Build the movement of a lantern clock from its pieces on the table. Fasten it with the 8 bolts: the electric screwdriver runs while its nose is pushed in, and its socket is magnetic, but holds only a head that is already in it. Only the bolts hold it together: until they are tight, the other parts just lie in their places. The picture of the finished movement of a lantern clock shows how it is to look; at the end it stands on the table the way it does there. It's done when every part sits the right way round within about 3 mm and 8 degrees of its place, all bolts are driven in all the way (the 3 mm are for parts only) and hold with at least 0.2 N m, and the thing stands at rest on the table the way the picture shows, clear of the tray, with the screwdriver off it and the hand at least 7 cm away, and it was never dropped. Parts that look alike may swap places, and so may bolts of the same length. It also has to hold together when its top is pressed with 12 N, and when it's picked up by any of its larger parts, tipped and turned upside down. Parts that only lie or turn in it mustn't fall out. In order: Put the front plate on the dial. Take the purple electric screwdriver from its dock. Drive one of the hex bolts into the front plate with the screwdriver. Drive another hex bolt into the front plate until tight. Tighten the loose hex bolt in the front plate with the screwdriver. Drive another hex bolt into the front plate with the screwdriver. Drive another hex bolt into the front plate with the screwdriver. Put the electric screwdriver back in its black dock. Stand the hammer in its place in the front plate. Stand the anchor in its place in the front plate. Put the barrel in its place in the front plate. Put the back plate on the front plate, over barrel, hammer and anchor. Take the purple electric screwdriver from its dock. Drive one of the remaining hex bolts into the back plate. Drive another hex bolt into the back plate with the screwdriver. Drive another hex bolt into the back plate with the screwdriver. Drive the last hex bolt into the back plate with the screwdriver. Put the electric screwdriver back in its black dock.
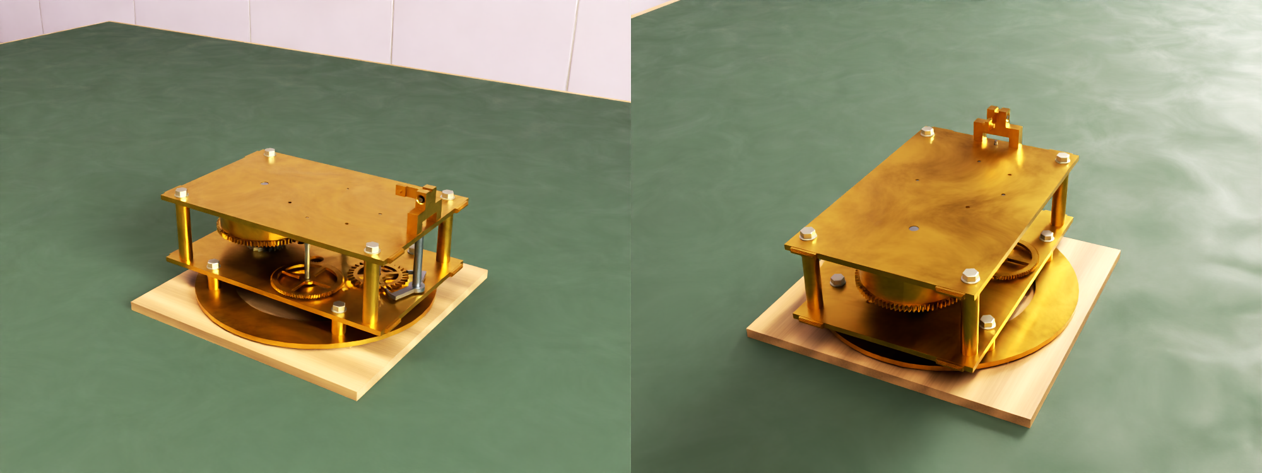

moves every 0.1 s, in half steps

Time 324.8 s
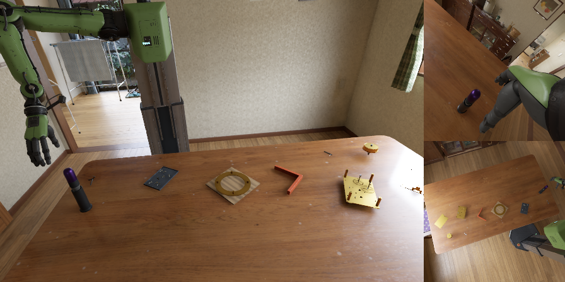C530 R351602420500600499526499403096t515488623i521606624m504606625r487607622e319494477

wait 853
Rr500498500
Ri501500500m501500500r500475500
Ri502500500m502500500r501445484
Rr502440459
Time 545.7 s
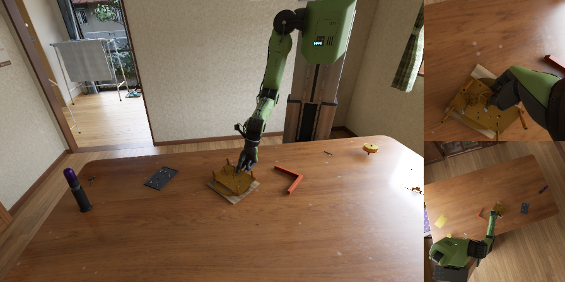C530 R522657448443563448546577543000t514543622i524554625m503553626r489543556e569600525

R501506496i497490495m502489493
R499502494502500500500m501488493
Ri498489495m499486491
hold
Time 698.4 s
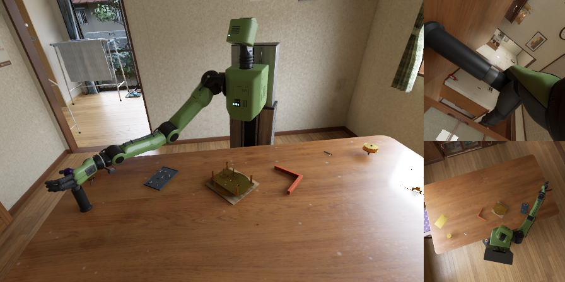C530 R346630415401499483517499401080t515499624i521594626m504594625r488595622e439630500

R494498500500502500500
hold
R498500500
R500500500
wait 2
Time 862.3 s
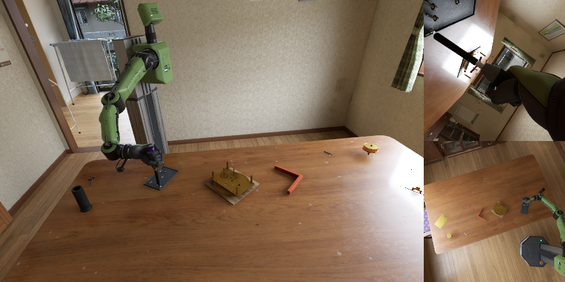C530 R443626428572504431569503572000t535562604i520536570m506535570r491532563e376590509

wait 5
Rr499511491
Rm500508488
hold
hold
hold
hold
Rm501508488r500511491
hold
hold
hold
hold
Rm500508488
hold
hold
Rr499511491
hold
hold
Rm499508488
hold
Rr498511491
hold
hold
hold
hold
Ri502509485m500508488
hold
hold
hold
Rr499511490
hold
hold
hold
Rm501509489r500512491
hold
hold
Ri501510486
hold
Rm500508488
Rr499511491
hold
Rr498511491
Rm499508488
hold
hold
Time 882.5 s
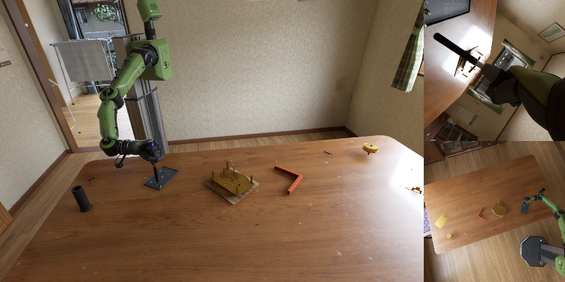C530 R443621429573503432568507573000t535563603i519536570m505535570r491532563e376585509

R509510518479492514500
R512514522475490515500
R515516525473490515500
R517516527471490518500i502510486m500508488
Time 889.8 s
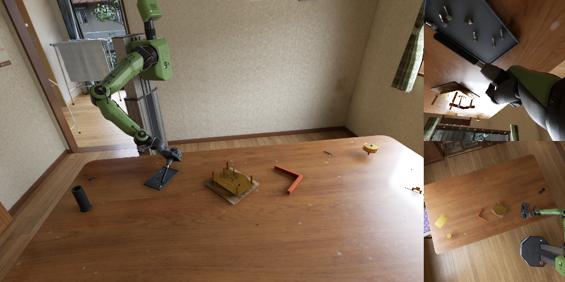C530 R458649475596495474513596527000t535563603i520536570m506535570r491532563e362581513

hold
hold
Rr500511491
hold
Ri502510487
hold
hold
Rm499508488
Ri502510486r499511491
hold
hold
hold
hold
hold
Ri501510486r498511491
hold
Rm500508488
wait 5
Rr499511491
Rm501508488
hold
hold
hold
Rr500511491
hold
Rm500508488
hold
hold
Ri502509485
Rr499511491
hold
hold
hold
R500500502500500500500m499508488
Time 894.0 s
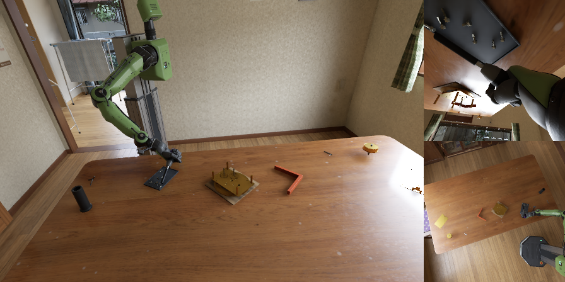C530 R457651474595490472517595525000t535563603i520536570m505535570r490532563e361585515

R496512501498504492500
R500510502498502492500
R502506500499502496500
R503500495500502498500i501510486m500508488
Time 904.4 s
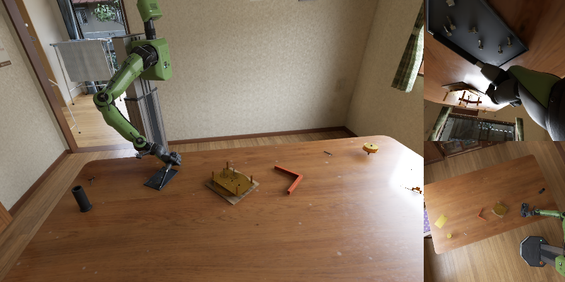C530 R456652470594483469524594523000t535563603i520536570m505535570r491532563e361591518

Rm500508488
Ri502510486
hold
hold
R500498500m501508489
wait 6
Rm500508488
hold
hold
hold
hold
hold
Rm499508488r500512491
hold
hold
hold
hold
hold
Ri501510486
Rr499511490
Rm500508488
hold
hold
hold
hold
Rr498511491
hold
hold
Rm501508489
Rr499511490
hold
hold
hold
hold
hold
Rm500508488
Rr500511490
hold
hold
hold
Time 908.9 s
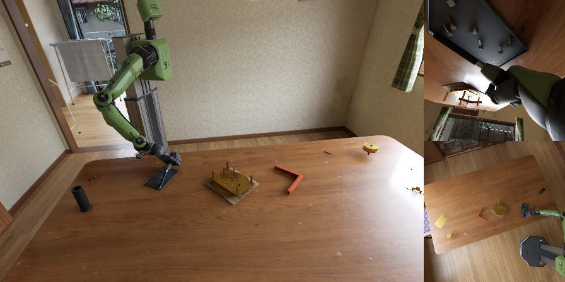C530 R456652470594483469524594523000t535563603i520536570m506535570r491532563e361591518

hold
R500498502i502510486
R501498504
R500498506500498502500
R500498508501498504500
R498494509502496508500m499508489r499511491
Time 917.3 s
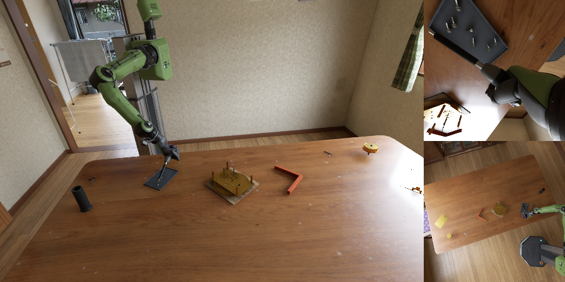C530 R457650477595525483482593531000t535563603i520536570m505535570r491532563e375558502

hold
hold
hold
hold
Rr499511491
hold
hold
hold
hold
hold
Rr498511490
hold
Ri502510486
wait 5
Rr499512491
hold
hold
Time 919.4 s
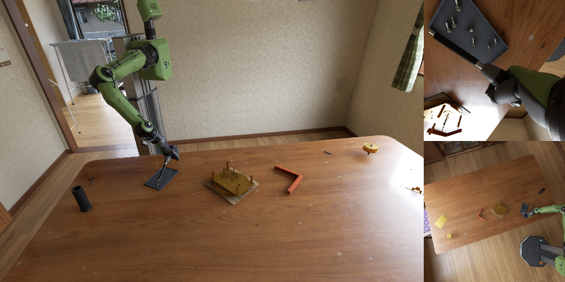C530 R457650477595525483482593531000t535563603i520536570m505535570r491532563e375558502

hold
hold
hold
hold
hold
Rr500511491
hold
hold
hold
hold
Rm500509489
hold
Ri501510486r499511491
hold
hold
hold
hold
Rr498511491
hold
hold
hold
hold
hold
hold
Ri502510486m501508488
hold
Rr499512491
hold
hold
Rm500508488r499511491
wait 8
Rm500508488
Rr500511491
hold
hold
Ri501510486
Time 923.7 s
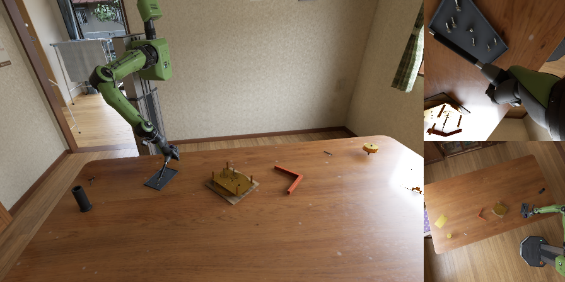C530 R457650477595525483482593531000t535563603i520536570m506535570r491532563e375558502

hold
Rr499511491
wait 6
Rr498511491
R504498501
R508492500500498502500
R518482499502496501500
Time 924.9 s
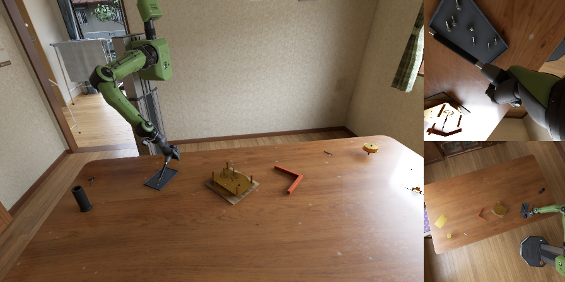C530 R457650477595525483481593532000t535563603i520536570m505535570r490532563e376558502

R529472499502492500500
R545460497502490500500i502510486
R557448496500488500500
R557444498500488500500
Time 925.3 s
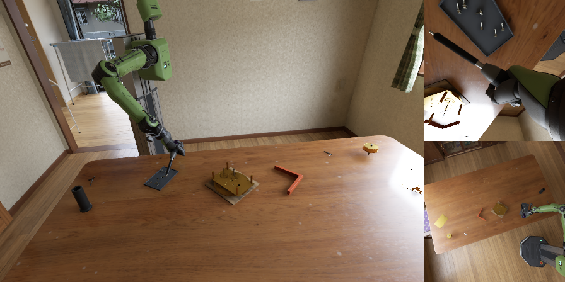C530 R466642476596524490480593531000t535563603i520536570m505535570r490532563e383552500

R537464499500492500500
Rr499511490
hold
hold
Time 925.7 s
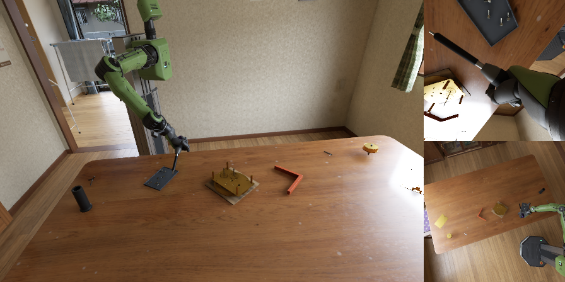C530 R470637476597524493479593531000t535563603i520536570m505535569r491532563e386549500

hold
Rr500512491
hold
hold
hold
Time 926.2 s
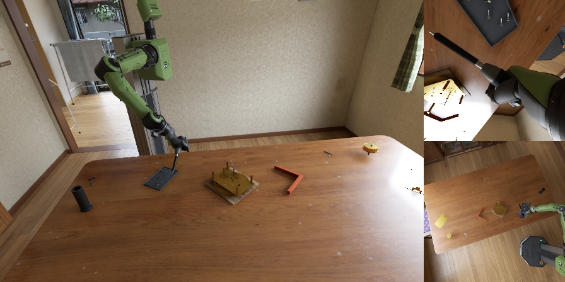C530 R470637476597524493479593531000t535563603i520536570m505535570r491532563e386549500

Rm499508488
hold
Rr499511491
hold
R502498501
R506494500m500508488
R514486498498498500500
R524474498498494500500r498511491
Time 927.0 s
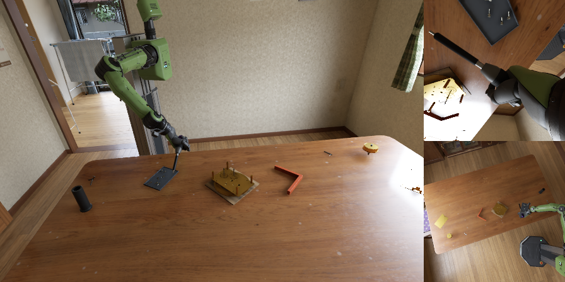C530 R472636476597524494479593531000t535563603i520536570m505535570r491532563e387548500

R534464497498492500500
R543454499499492502500i501510486
R545452499499492502500
R539456498499492502500m501508489
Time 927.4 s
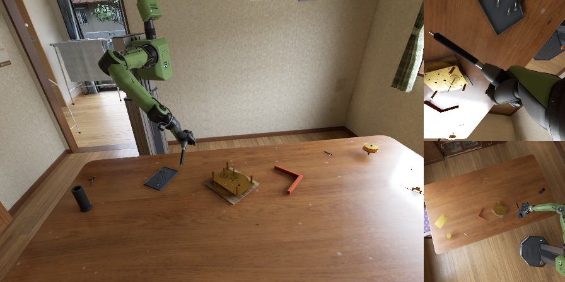C530 R480627476597524499477593529000t535563603i520536570m505535569r490532563e394541500

R529466499498494500500
R518476499498496500500
R511486501
R506492500r499512491
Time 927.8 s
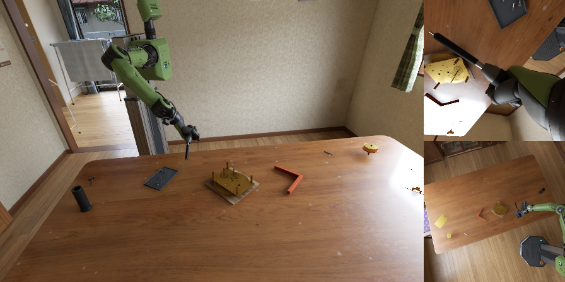C530 R484622476597524502476593527000t535563603i520536570m506535570r490532563e397538500

hold
hold
hold
Rr500511491
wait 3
Rm500508488 B500500498
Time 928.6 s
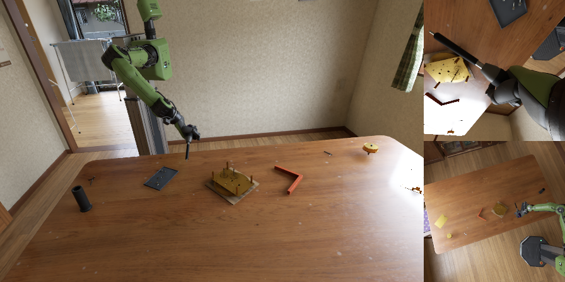C530 R484622476597524502476593527000t535563603i520536570m506535570r491532563e397538500

R495502495 B500500490
R483508482500504500500r499511491 B500500477
R466514465502506500500 B500500462
R454516456504508499500i502510486 B500500450
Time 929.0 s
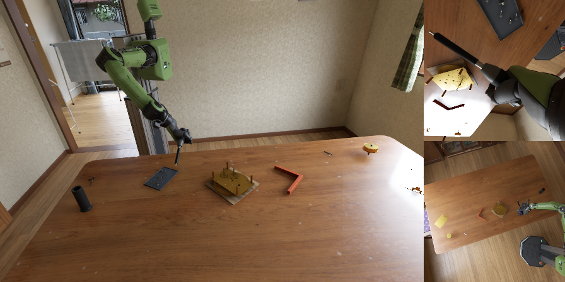C530 R472623468597524494479593530000t535563603i520536570m506535570r491532563e387540500

R449518455502510500500 B500500439
R451516463502508500500 B500500431
R456512472502506500500 B500500426
R464508480500506500500 B500500422
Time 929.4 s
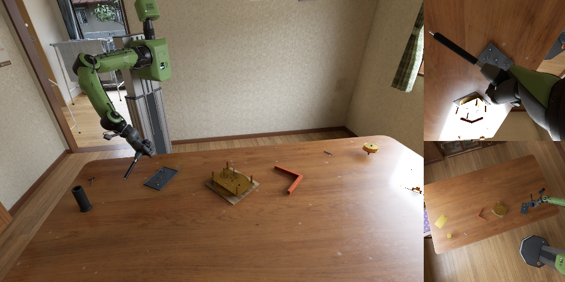C530 R428627449593523471489593536000t535563603i520536570m506535570r491532563e357545505

R474506488500504500500r498511491 B500500422
R486502495m499508489 B500500424
R502498500 B500500429
R517496504499500502500 B500500436
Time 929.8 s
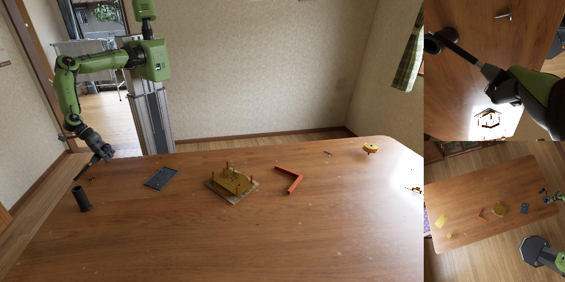C530 R383628446584522450498593538000t535563603i520536570m505535569r490532563e329547517

R533492506499498502500 B500500446
R548488508499494502500 B500500458
R558484510499492504500m500508489r499511491 B500500471
R567482510500492506500 B500500485
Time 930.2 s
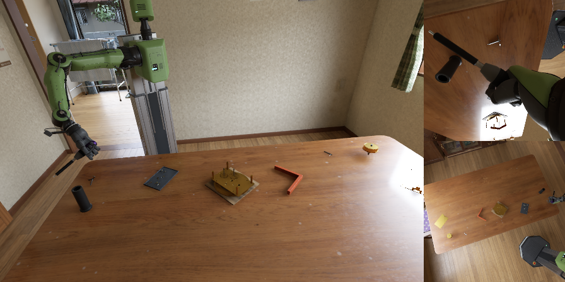C530 R368625450578522442501593537000t535563603i520536570m505535569r490532563e318543525

R569480511500492506500 B502500496
R563482513499492504500m501508489 B508500503
R548486510499492504500 B517500506
R532492504 B526500509
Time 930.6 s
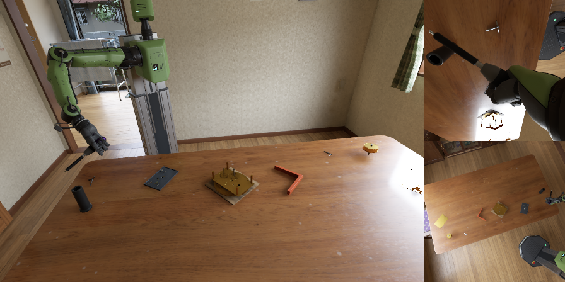C530 R382622451581524446496593536000t535563603i520536570m506535569r491532563e325538520

R523494500501496504500 B535500511
R519496501r500511491 B543501514
R515496502500498502500 B549501515
R513496501500498502500 B555501516
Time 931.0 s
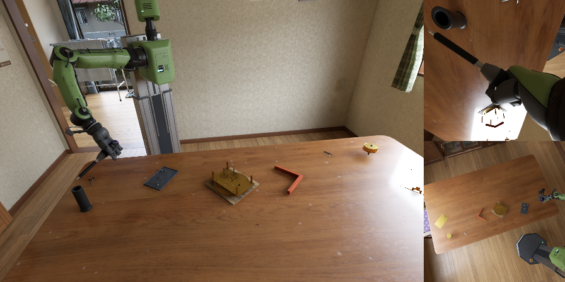C530 R403621438583525451493593536000t535563603i520536570m506535569r491532563e341536503

B561501517
R506498500500498502500 B566501519
R508500500r499511491 B569501520
R511498501 B572501521
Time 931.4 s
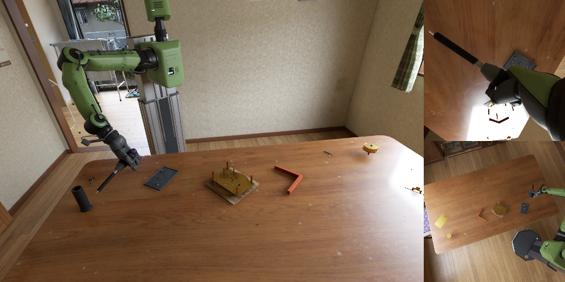C530 R430620417586525456491593535000t535563603i520536570m506535569r491532563e365535479

R507496502499498502500i501510487m500508489 B573502522
R507498502 B573502522
B572502521
R498500500r498511491 B571501519
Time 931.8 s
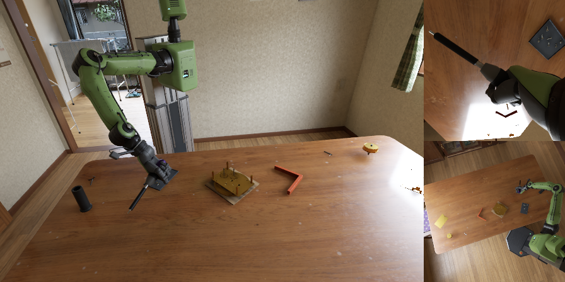C530 R465620396589525463488593534000t535563603i520536570m506535569r491532563e395535453

R496500499500502500500 B567501519
R496500499m499508489 B563501519
B558501518
R498498500 B553501515
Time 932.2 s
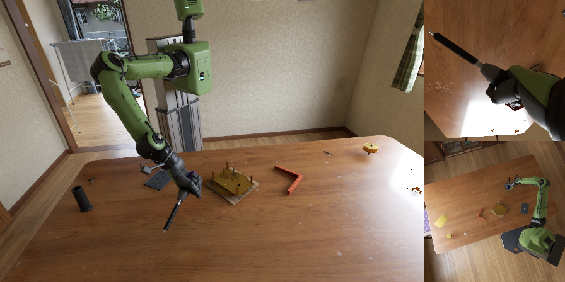C530 R493620379591525467486593533000t535563603i520536570m505535569r490532563e420535432

R496500499 B546501513
R491502498500502500500 B538501511
R489502497m500508489r499511491 B530500508
R487500497500502500500i502510486 B522500505
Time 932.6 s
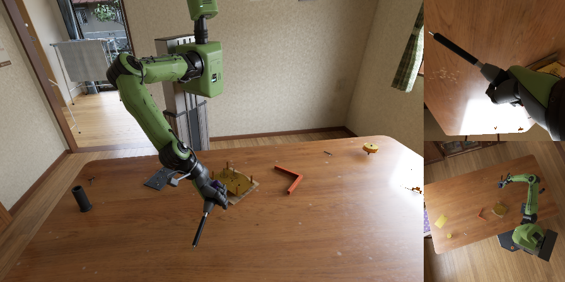C530 R511621368592525469486593533000t535563603i520536570m505535569r490532563e436536420

R487500497500502500500 B513500504
R491500496m501508489
R491500498
R491500498500502500500
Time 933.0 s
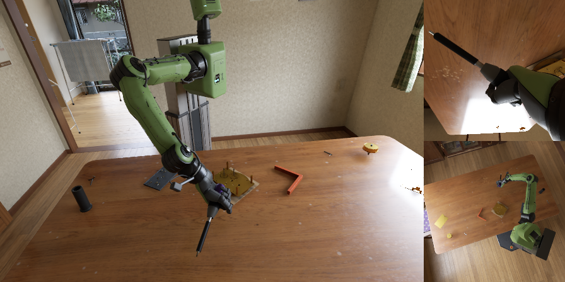C530 R512621365592524469486593533000t535563603i520536570m506535569r491532563e439537418

Rr500511491
R499502496
hold
hold
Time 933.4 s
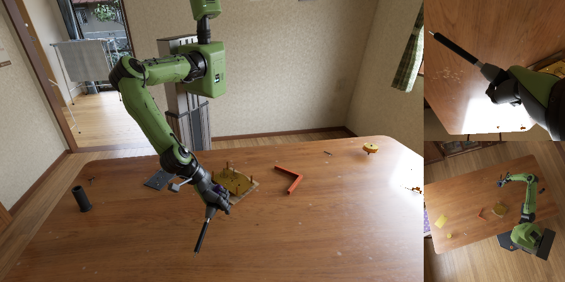C530 R511622365592524468487593534000t535563603i520536570m506535569r491532563e438538418

hold
hold
Rr499511491
R500498502
hold
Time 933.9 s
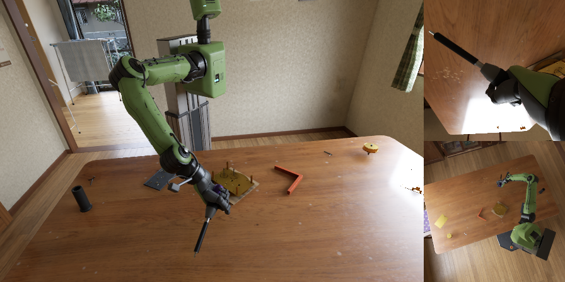C530 R511622365592524468487593534000t535563603i520536570m506535569r491532563e438538418

Rm500508489
Ri501509486r498511491
hold
hold
hold
hold
Rm499508489
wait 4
Rm500508489
Rr500511491
hold
Rm501508489
hold
hold
hold
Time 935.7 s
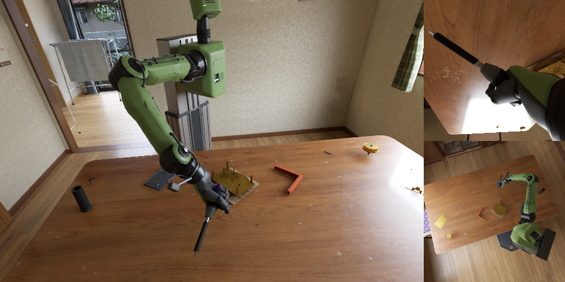C530 R511622365592524468487593534000t535563603i520536570m506535570r490532563e438537418

hold
hold
hold
Rr499511491
hold
hold
hold
Rr498511491
hold
hold
Rm500509489
hold
Ri502509485
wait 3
Rr499512491
hold
Rm499508489
hold
hold
R502498501502500500500
R503498505504500499500
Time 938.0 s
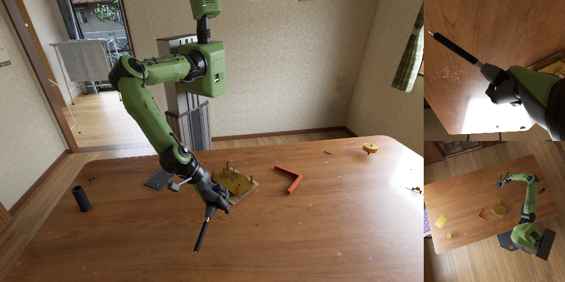C530 R511622365592524468488593534000t535563603i520536570m505535570r491532563e438538418

R505494513509502496500m500508489
R510490524515502492500
R518484537522502488500r499512491
R523480548527502485500
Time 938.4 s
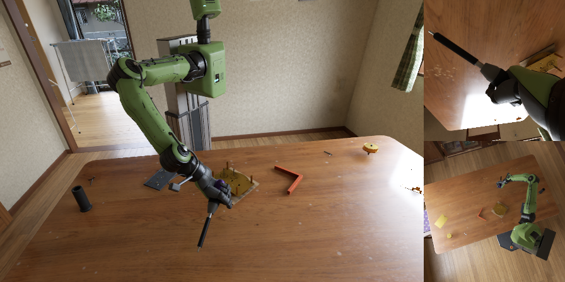C530 R513620370593521470494590544000t535563603i520536570m505535570r491532563e435539419

R526476553531502484500m501508488
R525474556533502483500i501510486
R525474558533500485500
R523474558533500485500
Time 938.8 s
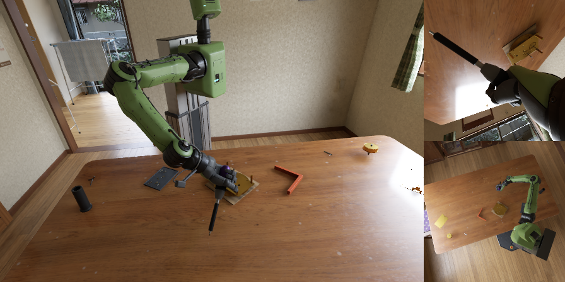C530 R519615381595517473505577564000t535563603i520536570m506535569r491532563e431541420

R521472559533500485500
R521470559535498485500
R521468559535496485500
R521468559536496487500
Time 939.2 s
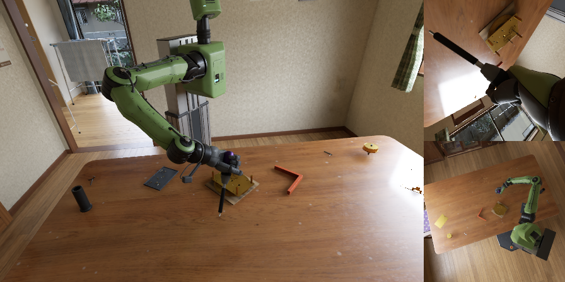C530 R523609393597512477512557581000t535563603i520536570m506535569r491532563e426546422

R519466559534496487500
R517466560534496489500m500508489
R515466560536494489500
R514466562536494489500
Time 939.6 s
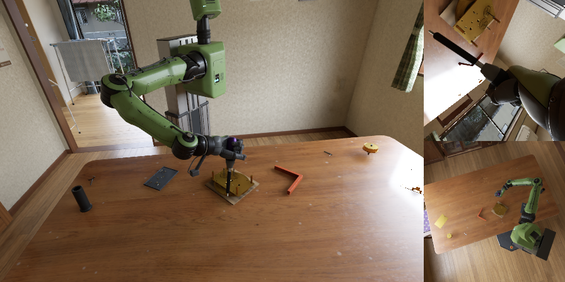C530 R527602406598509483514533593000t535563603i520536570m506535569r491532563e422551424

R513468559534494489500
R512468553530494490500
R509472543525494492500
R507476535519494495500
